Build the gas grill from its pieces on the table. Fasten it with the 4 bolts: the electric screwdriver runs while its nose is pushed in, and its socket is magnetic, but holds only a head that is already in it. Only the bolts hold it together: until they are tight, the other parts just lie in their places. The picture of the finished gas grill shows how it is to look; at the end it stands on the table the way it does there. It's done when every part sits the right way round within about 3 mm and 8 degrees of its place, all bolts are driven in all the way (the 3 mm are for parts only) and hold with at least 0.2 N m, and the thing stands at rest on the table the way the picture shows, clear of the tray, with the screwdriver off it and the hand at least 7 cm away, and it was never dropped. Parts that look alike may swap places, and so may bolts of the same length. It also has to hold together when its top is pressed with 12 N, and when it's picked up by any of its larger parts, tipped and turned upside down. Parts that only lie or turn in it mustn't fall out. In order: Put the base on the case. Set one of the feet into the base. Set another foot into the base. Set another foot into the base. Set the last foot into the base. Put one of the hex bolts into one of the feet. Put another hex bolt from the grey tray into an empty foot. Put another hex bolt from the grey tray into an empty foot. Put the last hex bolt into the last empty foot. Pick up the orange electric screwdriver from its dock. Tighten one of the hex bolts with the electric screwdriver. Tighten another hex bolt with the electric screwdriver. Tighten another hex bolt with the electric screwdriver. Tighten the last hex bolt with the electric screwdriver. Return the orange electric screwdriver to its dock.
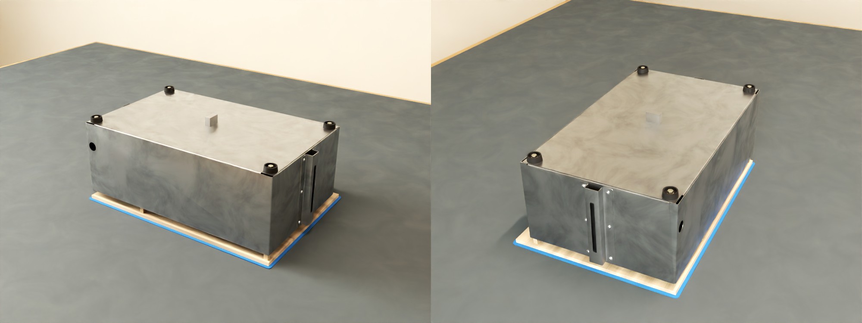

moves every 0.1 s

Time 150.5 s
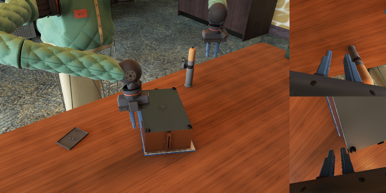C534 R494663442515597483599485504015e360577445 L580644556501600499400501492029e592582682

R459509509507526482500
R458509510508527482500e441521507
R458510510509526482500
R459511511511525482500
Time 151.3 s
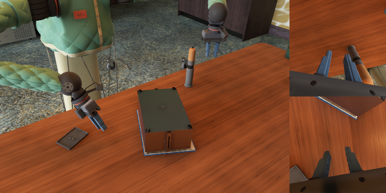C534 R458671448552585487555455429034e305595458 L580644556501600499400501492029e592583682

R456511510517522483500e447513531
R458512510519521483500
R458517510520520483500
R458513509521519483500
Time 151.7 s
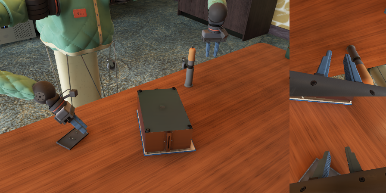C534 R440676450567573489519469407034e282599472 L580644556501600499400501492029e593582682

R458512508521518484500
R462513506519515485500
R472512505514511489500
R481510503509507493500
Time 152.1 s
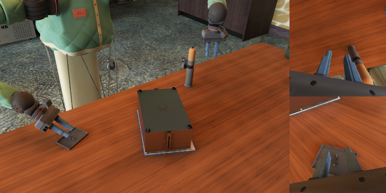C534 R425681452578562491494493400034e267598484 L580644556501600499400501492029e593582682

R491506502505503497500
R497502501502501499500
hold
hold
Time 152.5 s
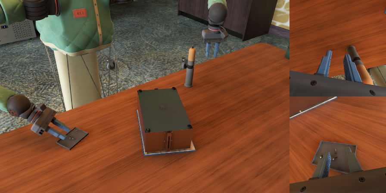C534 R421684452580559491489500401034e265597486 L580644556501600499400501492029e593582682

hold
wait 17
R501499501500500500492
R505502502
R509505504499499500500
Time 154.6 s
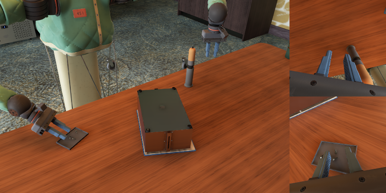C534 R421684452580559491489500401033e266598485 L580644556501600499400501492029e593582682

R512509505499498500500
R512510504500498500492
R508509503
R503507502500499499493
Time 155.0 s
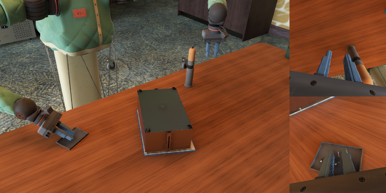C534 R426689453580559493492500400018e270601481 L580644556501600499400501492029e593582682

R500504501
R500502501499500500500
R500502502
R500501502
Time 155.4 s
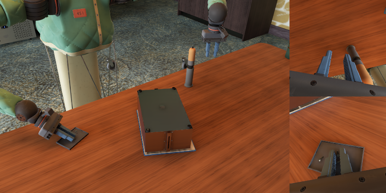C534 R426691453581559493492499400011e271602481 L580644556501600499400501492029e593582682

hold
hold
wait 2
R500501501500500500496
hold
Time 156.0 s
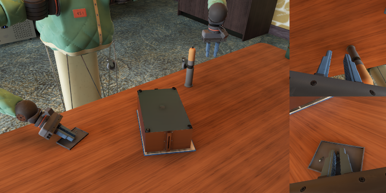C534 R426691453581558493492499400011e271602481 L580644556501600499400501492029e593582682

R500501501500500501496
R500501501501500501497
hold
hold
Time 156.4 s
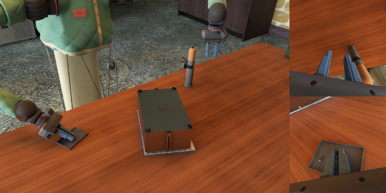C534 R426691453581559494492500400006e271602481 L580644556501600499400501492029e593582682

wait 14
R500500501
R500499501
R500496502499500501500
R504488504498499502500
R509481507497498505500
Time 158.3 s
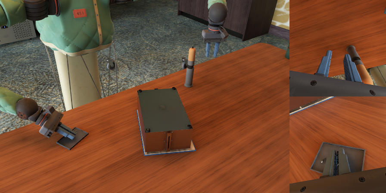C534 R427688454580560493493498400006e271601481 L580644556501600499400501492029e593582682

R517477512495495509500e514497487
R524475518494493512500
R531476522493492513500
R534477525492491514500e539503469
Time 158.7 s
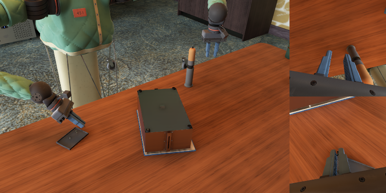C534 R439678463569573495505488401006e278601475 L580644556501600499400501492029e593581682

R536478527493490515500
R536478526493490516500
R537479525494490516500e562495463
R536481525494489515500
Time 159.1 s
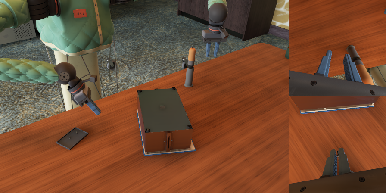C534 R455670473551586496524482405006e299600461 L580644556501600499400501492029e593582682

R537482526495488515500e571488466
R536484527496488515500
R539479526496488515500
R538478525497488515500e581480479
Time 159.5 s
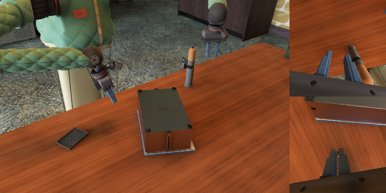C534 R471663485532595498544483412006e329595449 L581644556501600499400501492029e593582682

R536480526498487515500
R534481528498487515500
R533484528499487514500e577482495
R533488527500488514500 Le501500494
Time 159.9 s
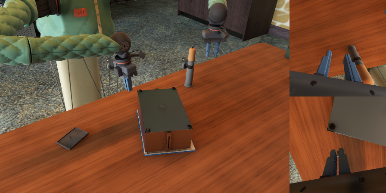C534 R487656497511599500563493423006e361585445 L581644556501600499400501492029e593581682

R529494522500489512500e565490503
R524500518500491510500
R514500509500495506500
R506504506500497503500
